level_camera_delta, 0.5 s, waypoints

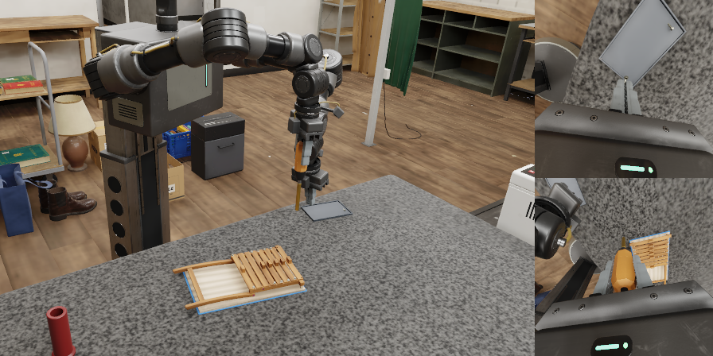R 121 539 1224, -3 100 -1, 36 0 -93, 31. L 179 765 1400, 12 98 15, 78 0 -63, 2. Base. Camera 829, 2 44 90, 100 -5 0

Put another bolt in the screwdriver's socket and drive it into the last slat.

R500499500500500500469 L495490477507581487501 B500500500
